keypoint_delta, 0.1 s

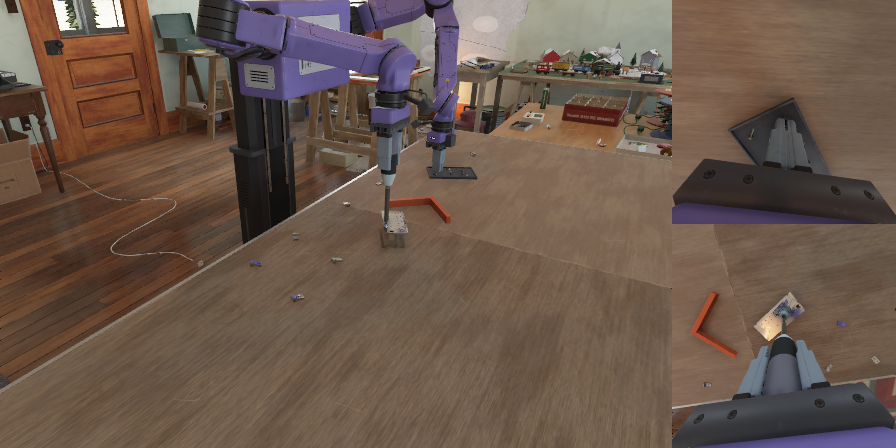R 116 333 978, 1 100 -2, -54 -1 -84, 34. L 329 509 1432, 0 100 0, 66 0 76, 2. Base. Camera 524, 0 45 89, 100 0 0

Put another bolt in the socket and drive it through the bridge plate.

R500506499494499493505499510 L501500499496501497502501504 B500500500
